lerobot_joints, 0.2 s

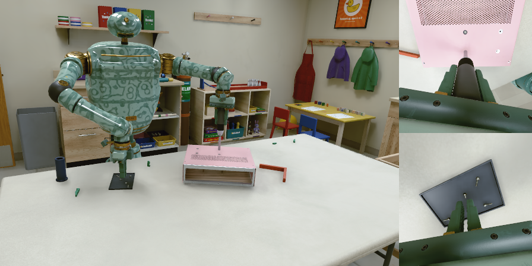R joints 80 24 -108 79 -122 75 161, 498 -137 33, 1 0 -100, -84 54 -1, 8. L joints 83 49 -73 85 120 -116 28, 538 322 237, 1 0 -100, -71 -71 -1, 33. Torso joints 346. Base. Camera 1681 -419 600, -84 46 -30, 47 88 4
{"right_j1.pos": 80.5, "right_j2.pos": 24.0, "right_j3.pos": -108.0, "right_j4.pos": 78.5, "right_j5.pos": -122.0, "right_j6.pos": 74.8, "right_j7.pos": 161.3, "right_grip.pos": 7, "left_j1.pos": 83.1, "left_j2.pos": 49.2, "left_j3.pos": -73.4, "left_j4.pos": 84.7, "left_j5.pos": 119.6, "left_j6.pos": -116.4, "left_j7.pos": 27.7, "left_grip.pos": 30, "t1.pos": 346.2, "forward.pos": 0.0, "left.pos": 0.0, "turn_left.pos": 0.0}

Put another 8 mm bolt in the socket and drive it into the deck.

{"right_j1.pos": 80.5, "right_j2.pos": 23.9, "right_j3.pos": -108.0, "right_j4.pos": 78.4, "right_j5.pos": -121.9, "right_j6.pos": 74.9, "right_j7.pos": 161.3, "right_grip.pos": 8, "left_j1.pos": 82.7, "left_j2.pos": 49.1, "left_j3.pos": -73.5, "left_j4.pos": 84.7, "left_j5.pos": 118.7, "left_j6.pos": -116.0, "left_j7.pos": 27.4, "left_grip.pos": 0, "t1.pos": 346.0, "forward.pos": 0.0, "left.pos": 0.1, "turn_left.pos": 0.0}
